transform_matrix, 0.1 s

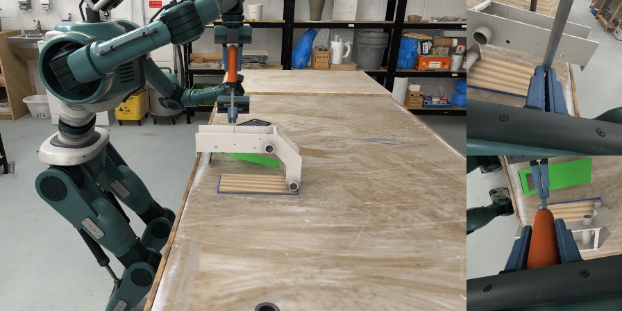R 440 12 336, 0 0 -100, 100 9 0, 29. L 440 23 165, 0 -97 -23, -100 0 0, 2. Base. Camera 487 -1218 560, -3 92 -39, 100 4 0
right matrix: -0.086 0.996 -0.004 0.440 0.996 0.086 -0.005 0.012 -0.004 -0.004 -1.000 0.336; gripper: 0.029
left matrix: 0.003 -1.000 -0.002 0.440 -0.231 0.001 -0.973 0.023 0.973 0.004 -0.231 0.165; gripper: 0.002
base: 0.000 0.000 0.000

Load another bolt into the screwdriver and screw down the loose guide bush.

right matrix: -0.086 0.996 0.005 0.441 0.996 0.086 0.001 0.012 0.001 0.006 -1.000 0.336; gripper: 0.000
left matrix: 0.003 -1.000 -0.002 0.440 -0.232 0.001 -0.973 0.023 0.973 0.004 -0.232 0.165; gripper: 0.008
